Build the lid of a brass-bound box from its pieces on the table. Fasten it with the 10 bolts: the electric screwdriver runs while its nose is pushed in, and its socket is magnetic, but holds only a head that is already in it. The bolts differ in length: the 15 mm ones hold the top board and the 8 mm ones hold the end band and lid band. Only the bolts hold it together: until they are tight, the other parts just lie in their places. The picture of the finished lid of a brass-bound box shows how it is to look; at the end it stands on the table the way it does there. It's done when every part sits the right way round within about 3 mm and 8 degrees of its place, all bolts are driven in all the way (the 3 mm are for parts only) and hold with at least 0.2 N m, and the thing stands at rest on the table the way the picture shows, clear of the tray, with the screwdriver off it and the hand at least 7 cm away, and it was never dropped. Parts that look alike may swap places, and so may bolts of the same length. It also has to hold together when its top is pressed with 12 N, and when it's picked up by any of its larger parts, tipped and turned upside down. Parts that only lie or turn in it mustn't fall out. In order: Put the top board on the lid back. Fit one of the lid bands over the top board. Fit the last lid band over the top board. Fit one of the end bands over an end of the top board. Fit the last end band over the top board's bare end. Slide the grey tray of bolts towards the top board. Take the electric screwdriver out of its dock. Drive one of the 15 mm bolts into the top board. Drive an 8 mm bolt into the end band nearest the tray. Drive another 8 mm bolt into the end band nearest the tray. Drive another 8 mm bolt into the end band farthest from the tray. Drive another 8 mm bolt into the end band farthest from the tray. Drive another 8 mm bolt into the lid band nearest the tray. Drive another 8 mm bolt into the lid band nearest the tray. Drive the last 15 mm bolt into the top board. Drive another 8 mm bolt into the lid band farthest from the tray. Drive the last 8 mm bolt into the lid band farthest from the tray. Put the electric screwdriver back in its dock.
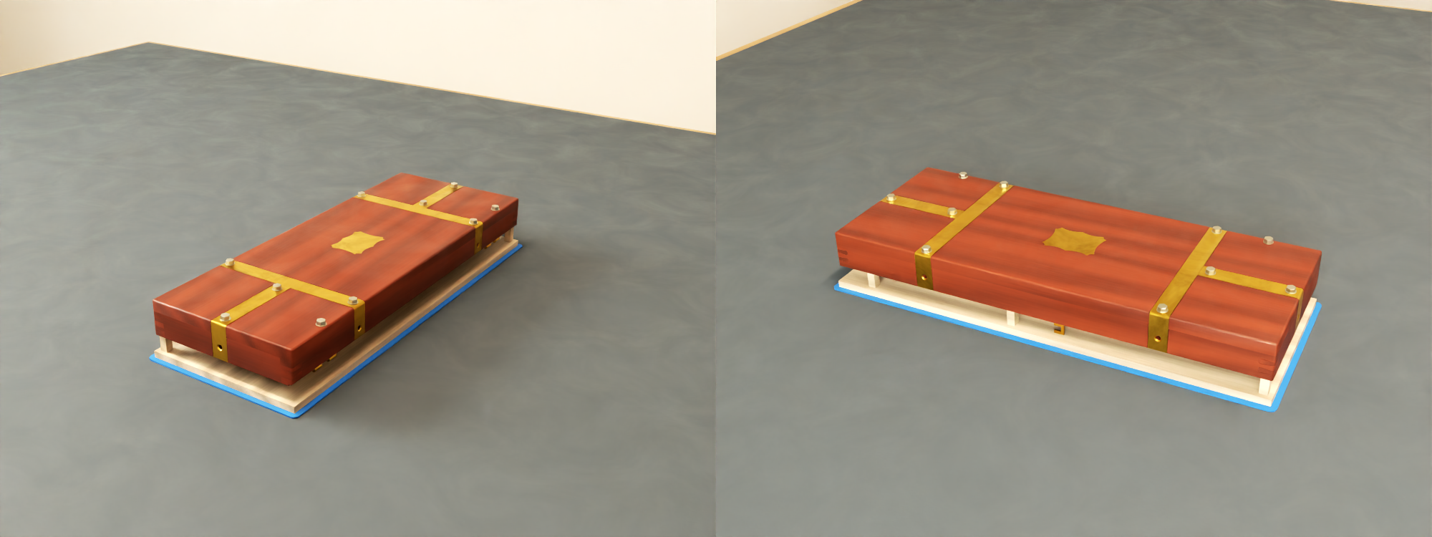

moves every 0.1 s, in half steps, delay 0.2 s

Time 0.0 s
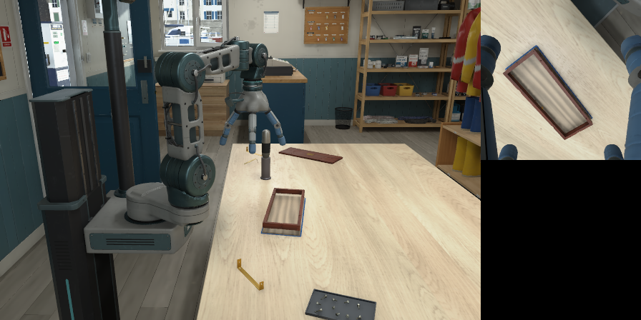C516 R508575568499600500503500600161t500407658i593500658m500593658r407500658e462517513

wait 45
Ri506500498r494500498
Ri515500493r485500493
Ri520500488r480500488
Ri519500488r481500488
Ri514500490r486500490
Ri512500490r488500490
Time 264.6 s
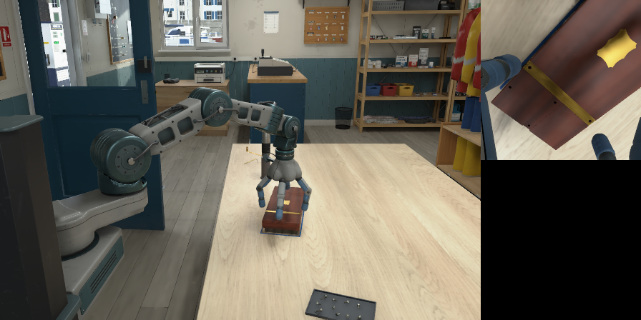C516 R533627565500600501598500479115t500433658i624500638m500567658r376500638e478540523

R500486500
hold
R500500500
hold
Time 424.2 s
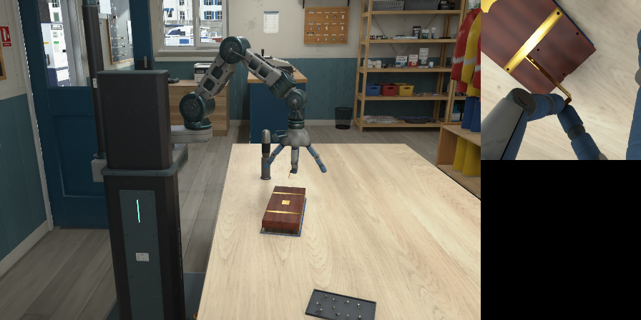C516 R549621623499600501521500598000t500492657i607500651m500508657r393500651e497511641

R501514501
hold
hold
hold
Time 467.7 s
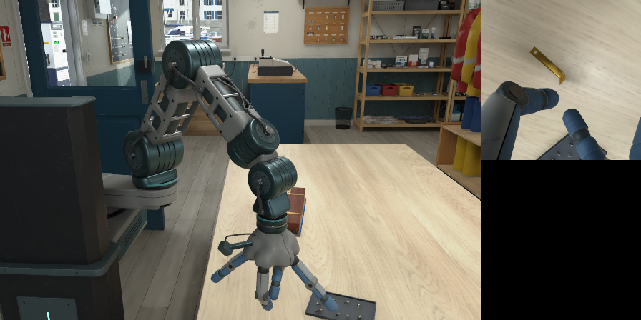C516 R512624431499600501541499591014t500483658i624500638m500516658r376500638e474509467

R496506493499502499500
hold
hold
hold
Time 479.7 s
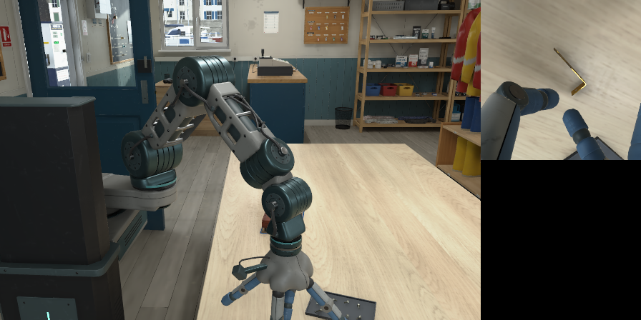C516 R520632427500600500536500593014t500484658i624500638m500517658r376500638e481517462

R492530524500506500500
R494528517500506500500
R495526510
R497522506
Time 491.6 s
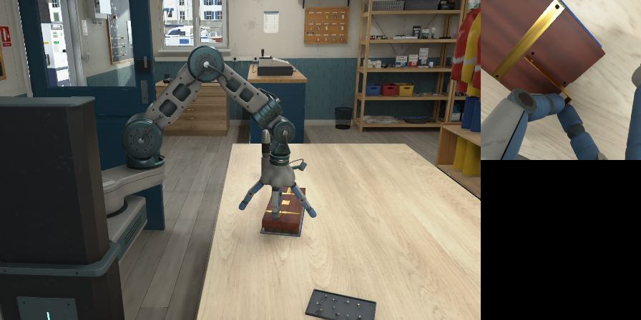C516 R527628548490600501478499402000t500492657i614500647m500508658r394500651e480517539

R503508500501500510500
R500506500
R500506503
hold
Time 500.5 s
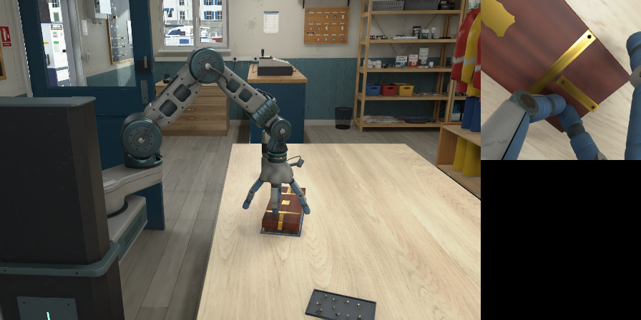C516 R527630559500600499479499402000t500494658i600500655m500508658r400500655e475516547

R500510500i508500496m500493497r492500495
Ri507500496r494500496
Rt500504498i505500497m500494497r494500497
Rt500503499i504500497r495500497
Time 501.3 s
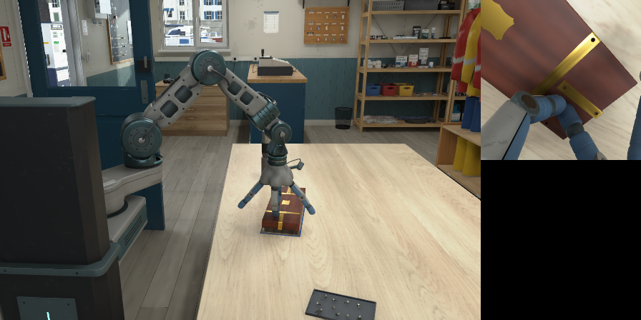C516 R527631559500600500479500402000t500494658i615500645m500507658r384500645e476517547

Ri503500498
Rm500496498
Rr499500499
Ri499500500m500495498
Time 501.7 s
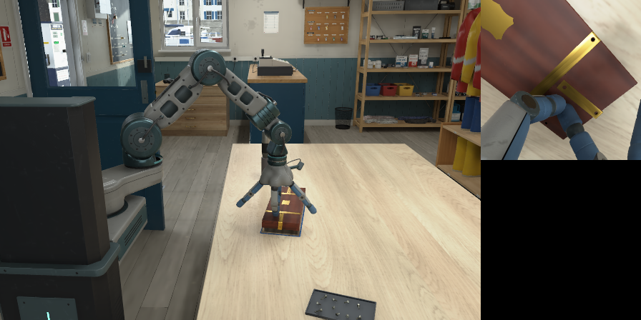C516 R527631559500600500479500402000t500494658i619500643m500507658r380500642e476517547

Ri499500501m500496498
R501502499
R504502499
R507502499i501500499
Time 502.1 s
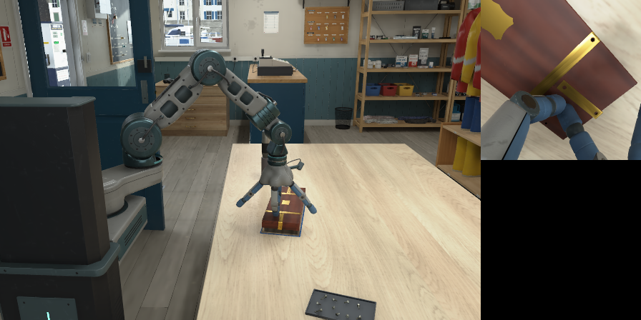C516 R527631559500600500479500402000t500494658i618500643m500507658r379500641e476517547

R509504497i502500498
R509504497m500495498
R507500499i498500501r501500500
R507502499i497500503r501500501
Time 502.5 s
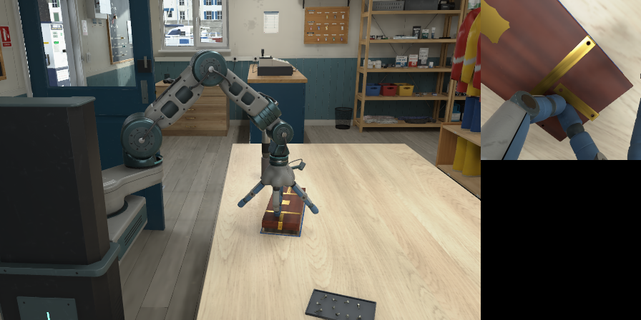C516 R529631559500600500479500402000t500494658i620500642m500507658r379500641e477517547

R507502499m500495498r502500501
Ri499500500m500497499r502500502
R503500500i502500498r501500501
Ri504500496
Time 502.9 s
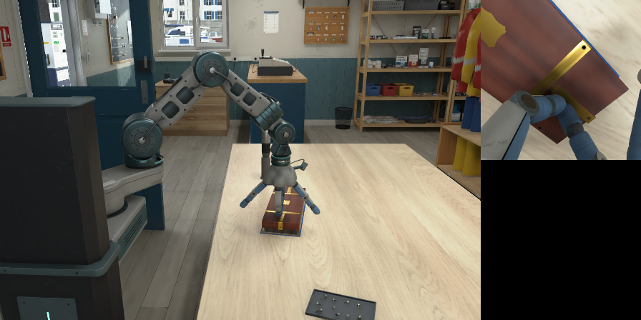C516 R530631558500600500479500402000t500494658i617500644m500506658r381500643e478518546

R501502499t500502499r498500498
Ri503500497r497500497
Rr497500497
Rr499500499
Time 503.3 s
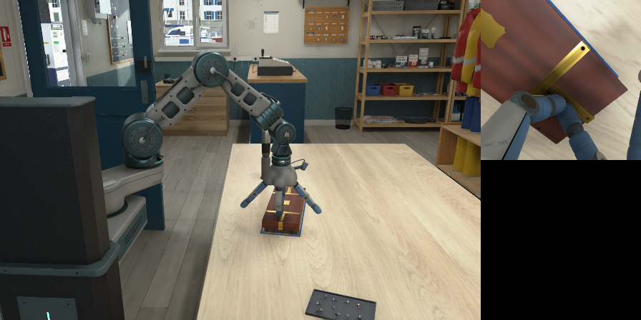C516 R530631558500600500479500402000t500494658i621500641m500506658r380500642e478518546

Ri501500499
hold
R500498497
R499492493m500497498
R497488479
R495492456
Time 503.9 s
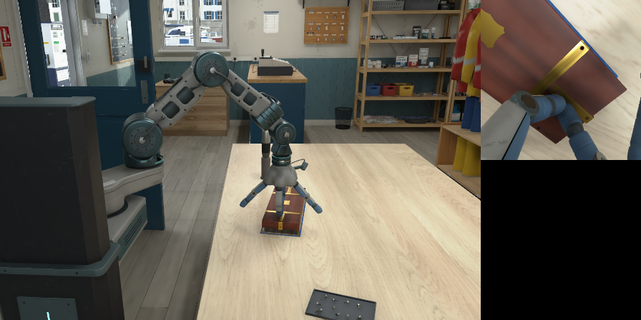C516 R530631558500600500479500402000t500494658i622500640m500506658r379500641e478517546

R492496439t500503499m500496498
R490500436t500503498i499500500r501500501
R491504443i499500501r502500502
R490516457500500500500i498500502r501500501
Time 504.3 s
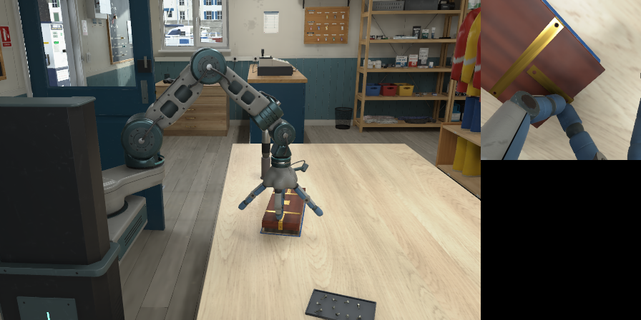C516 R529630547501600500479500402000t500494658i622500640m500507658r379500641e477515540

R495524472i497500502m500495497r502500501
R498526489t500503498i498500502m500494497r501500501
R501522499i497500502r503500502
R501514504t500504498i495500503m500494497r504500503
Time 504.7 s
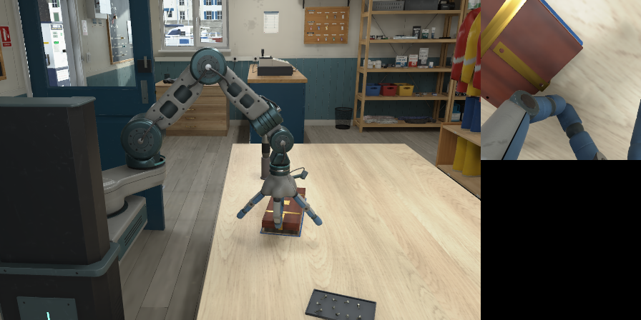C516 R528634540500600500479500402000t500494657i619500642m500506658r381500643e479516537

R503504509i496500503r504500503
R502500511i495500504m500494497r505500503
R502500511r504500503
R502500511
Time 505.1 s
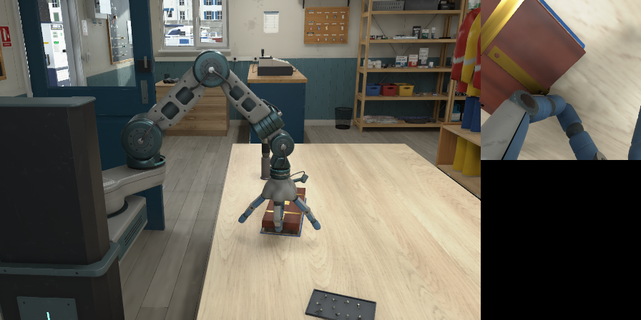C516 R528636542500600500479500402000t500494657i615500646m500506658r386500646e480517538

R503498509i499500500m500494497r500500501
Rt500503499i501500499r499500499
R501500504m500495497r498500499
Rt500502499i502500499r496500496
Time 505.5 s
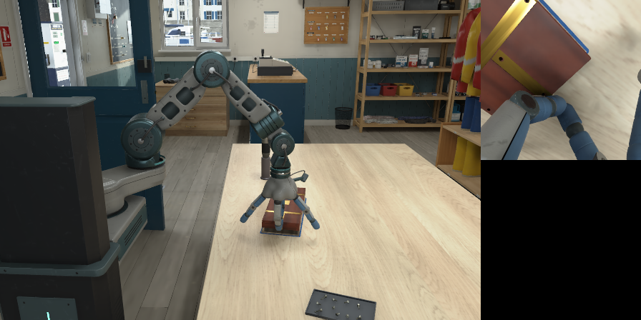C516 R529636543501600500479500402000t500495657i612500647m500506658r387500647e480517539

Ri503500498m500495498r494500495
Ri503500498m500494497
hold
hold
Ri501500499r499500499
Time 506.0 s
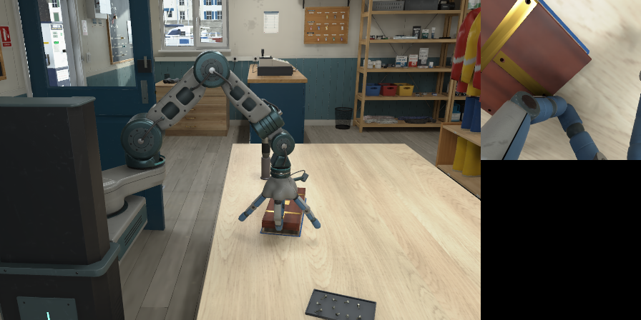C516 R529636543501600500479500402000t500496657i616500645m500507658r381500643e480517539

R500500500
R499502493
R498500489
R499488490
R499472496i499500501
R499458501
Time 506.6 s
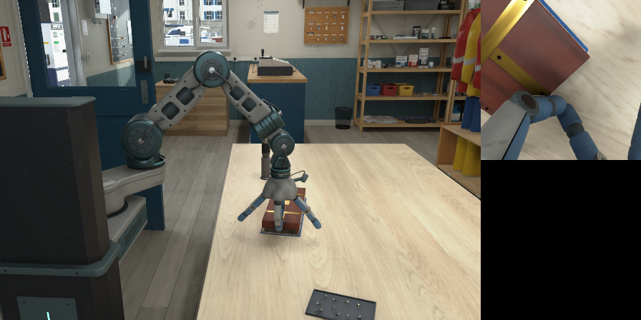C516 R528635542501600500479500402000t500495657i617500644m500507658r380500642e479516538

R501452504
R501456504r501500500
R501468504
R501484504r502500501
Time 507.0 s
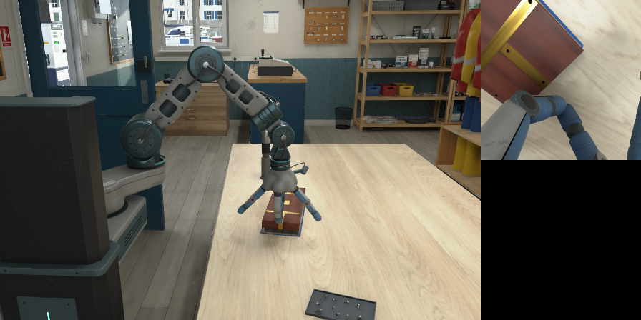C516 R529627542501600500479500402000t500495657i616500645m500507658r380500642e475512538

R501496501r503500503
Rr502500502
Rr502500502
Rr500500499
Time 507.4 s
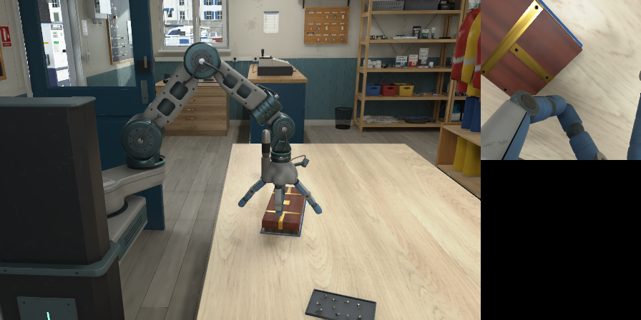C516 R529624543501600500479500402000t500495657i616500645m500507658r383500644e474511538

Rr498500498
Rr500500499
Rr501500501
hold
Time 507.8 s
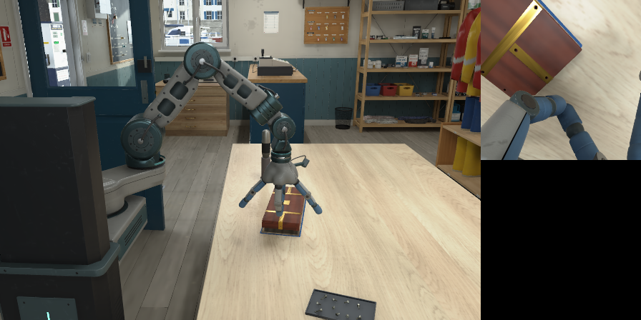C516 R529624543501600500479500402000t500495657i616500645m500507658r383500644e474511538

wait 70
R499508499
R499522496
R500532494
R500536494
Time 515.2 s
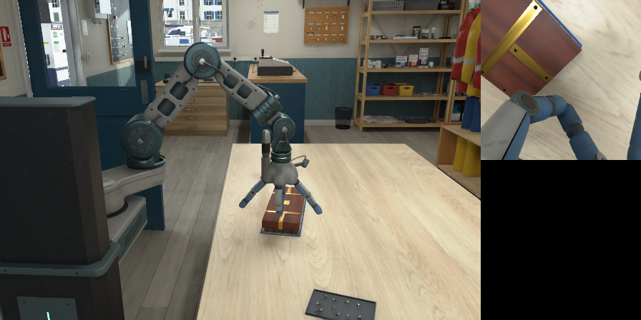C516 R529625542501600500479500402000t500495657i616500645m500507658r384500645e475512538

R499534496
R497534497
R499526499
R501514501
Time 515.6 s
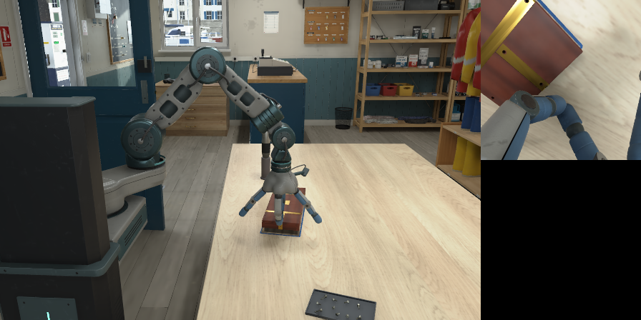C516 R529632541500600500479500402000t500495657i616500645m500507658r384500645e479516538

R501504504
R501502507
R501500507
R500500506
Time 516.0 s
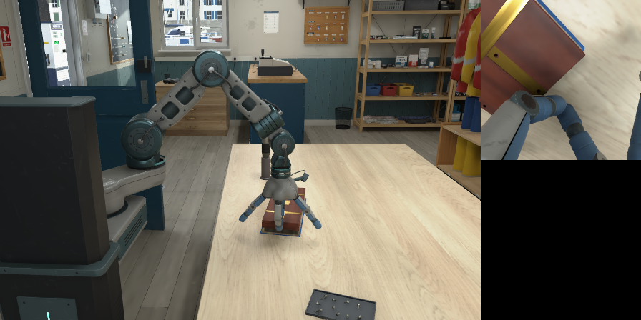C516 R529635542500600500479500402000t500495657i616500645m500507658r384500645e480517538

R500498506
R500498506
R500500506
R500500503
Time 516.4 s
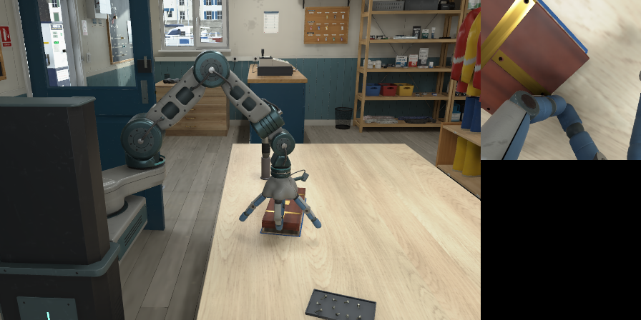C516 R529635543501600500479500402000t500495657i616500645m500507658r384500645e479517539

hold
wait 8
R500500497
R499500493
R498498489
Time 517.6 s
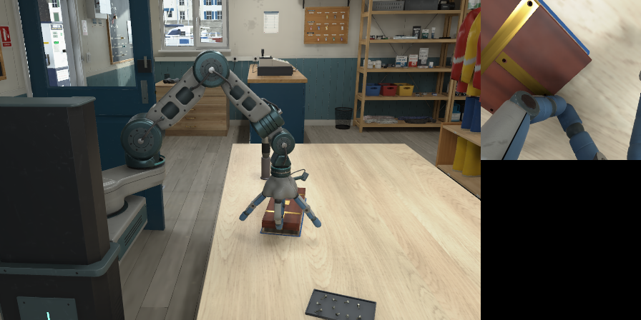C516 R529635543501600500479500402000t500495657i616500645m500507658r384500645e479517539

R498494489
R499480493
R500460500
R501448504
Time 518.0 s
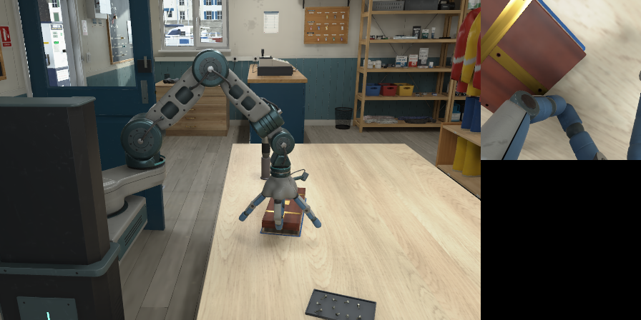C516 R528633541501600500479500402000t500495657i616500645m500507658r384500645e478516538

R500452506
R498466504
R500484503
hold
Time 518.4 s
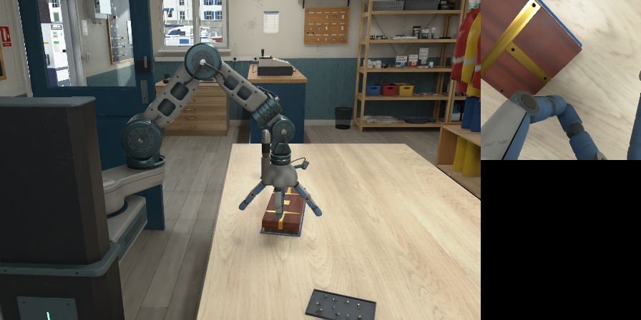C516 R528624542501600500479500402000t500495657i616500645m500507658r384500645e473511538

hold
hold
hold
hold
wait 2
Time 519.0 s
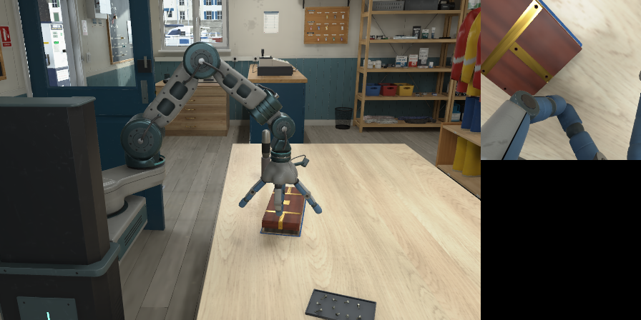C516 R529623542501600500479500402000t500495657i616500645m500507658r384500645e473511538

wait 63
R505500487t500496500i501500499m500501499r499500499
R510500469500502500500t500479502i504500496m500520501r496500496
R520500446t500466501i507500494m500531500r493500494
R527498426500504500500t500469500i507500494m500535500r493500494
R531498413500506500500t500477499m500526499
R536496409500506500500t500488499
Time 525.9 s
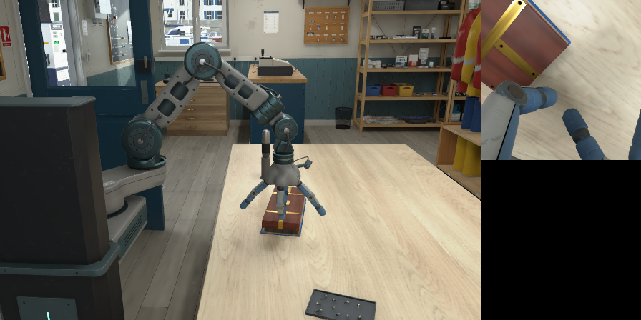C516 R532623534501600500478500403041t500468659i621500641m500528658r379500641e476512532

R537496408500504500500
R537496405500504500500
R535498405500506500500
R535496405500506500500
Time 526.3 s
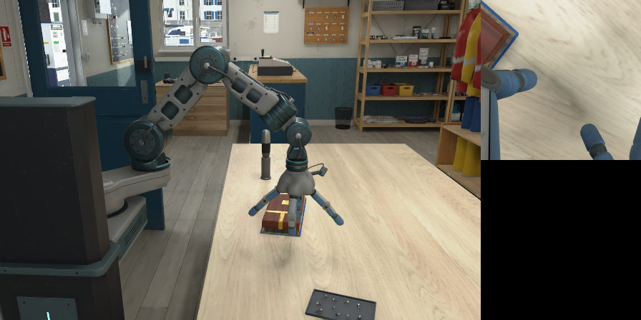C516 R539622515500600500474500403077t500452658i624500638m500548658r376500638e483514521

R536496406499506499500
R535496405
R533498404500504500500
R535498405500506500500
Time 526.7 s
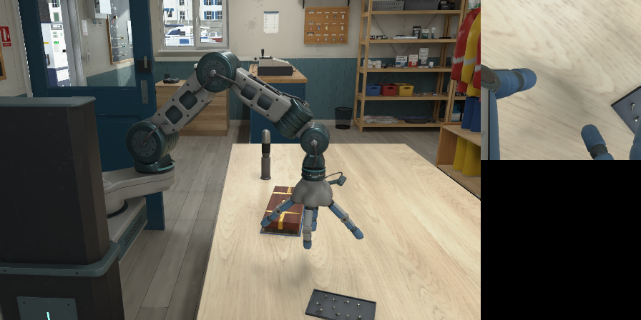C516 R547622495500600500470500405078t500451658i624500638m500548658r376500638e489518509

R536496406499506499500
R534496408499506499500
R532496411
R530496415501504499500
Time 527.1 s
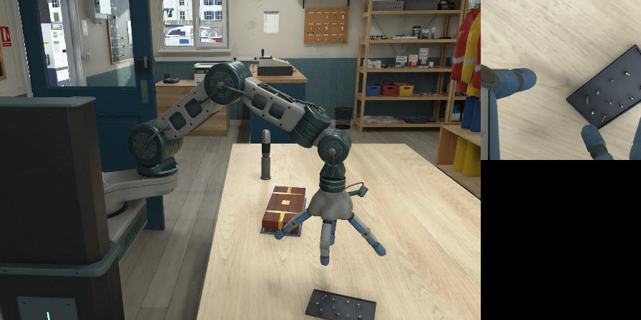C516 R554621475500600500467500406078t500451658i624500638m500548658r376500638e495525496

R524496432501504499500
R517498451499504499500
R511500474
hold
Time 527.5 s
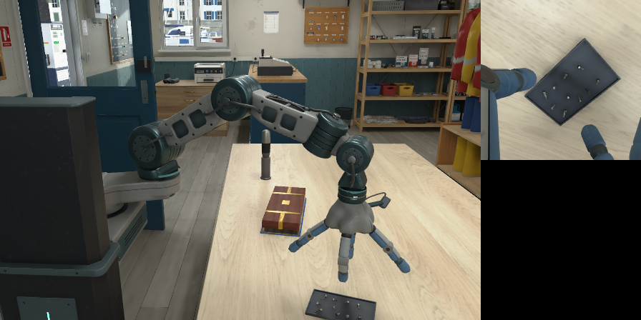C516 R560620458500600500464500407078t500451658i624500638m500548658r376500638e499531486

hold
hold
hold
hold
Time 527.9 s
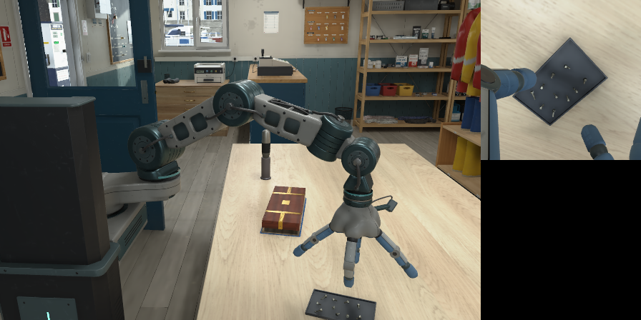C516 R561620456501600500463500407078t500451658i624500638m500548658r376500638e499532485

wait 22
R499506499
R494520500
R490536498
R487544498
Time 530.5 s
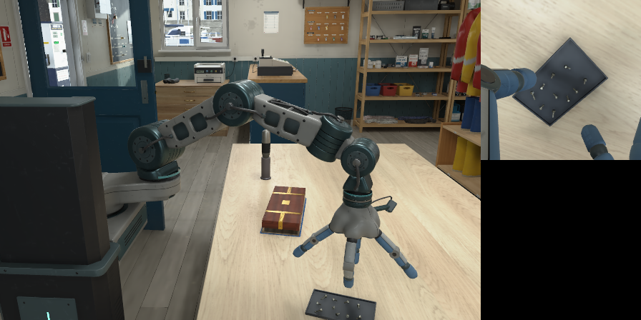C516 R561622456501600499463500407078t500451658i624500638m500548658r376500638e499532485

R486548497
R483550497
R486548497
R492540500500498500500
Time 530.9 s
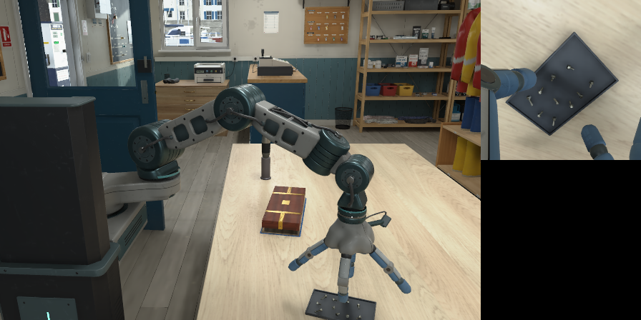C516 R558632455501600500463500407078t500451658i624500638m500548658r376500638e499535484

R496534501
R499526499
R500520500
R501512499
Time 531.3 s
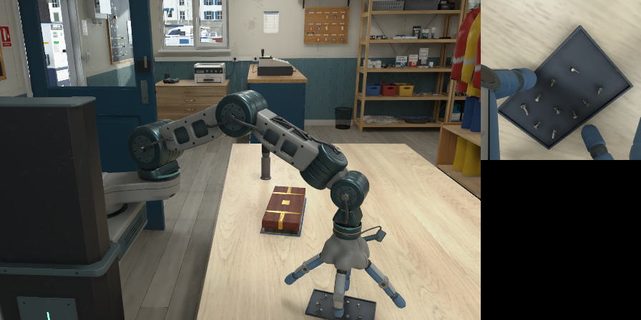C516 R556640455500600500464500407078t500451658i624500638m500548658r376500638e501538483

R500508500
hold
Rm500501500
hold
hold
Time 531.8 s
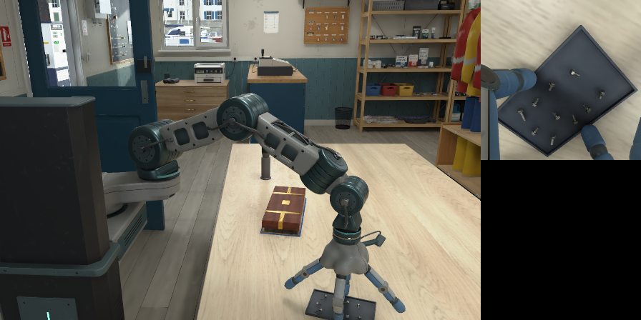C516 R557641455501600499464500407078t500451658i624500638m500548658r376500638e501539483

hold
hold
hold
hold
Rm500501501
Rm500502501
hold
hold
Rm500502500
hold
hold
hold
Rt500501500
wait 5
R500506500
R500508500t500509500m500493501
Rt500508498i499500501m500489498r501500501
Rt500519494i495500504m500470491r504500504
Rt500530488i493500506m500455480r507500506
Rt500532488i493500505m500453478
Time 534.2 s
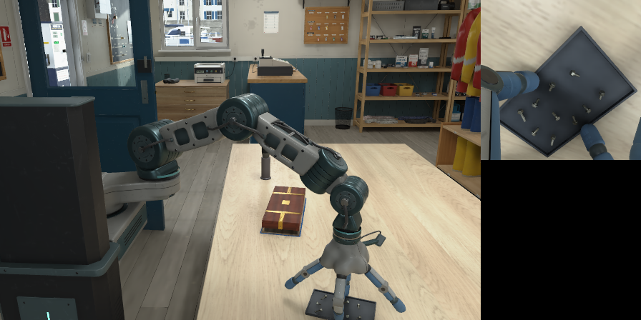C516 R557642455501600499464500407072t500455657i623500639m500546657r377500639e501539483

Ri493500505r507500505
Ri493500505r507500505
Ri493500505r507500505
Ri493500505r507500505
